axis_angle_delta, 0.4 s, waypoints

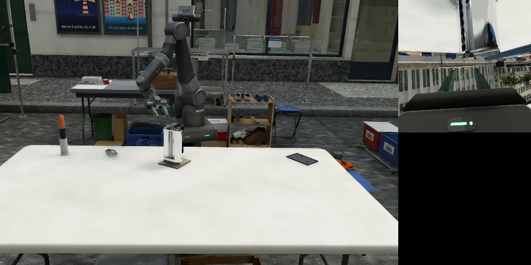R 418 -265 1013, 88 22 -43, -24 97 -1, 45. Base. Camera 2240 -551 1518, -92 25 -31, 25 97 2

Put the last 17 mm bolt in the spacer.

position: -0.8 -0.2 0.0; rotation: -0.24 0.97 -0.08 0.7
base: 0.0 0.0 0.0
